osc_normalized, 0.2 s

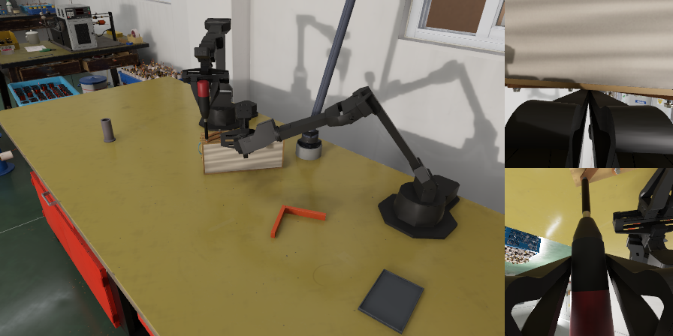R 380 -136 266, 51 54 -67, -73 69 0, 36. L 271 -75 135, -58 -75 -31, 79 -61 -1, 0. Camera 1002 781 664, -58 -64 -50, -74 67 1

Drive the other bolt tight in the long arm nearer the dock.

[0.000, 0.000, 0.000, 0.009, -0.008, 0.000, 0.22, 0.000, 0.000, 0.000, 0.000, 0.000, 0.000, 1.00]
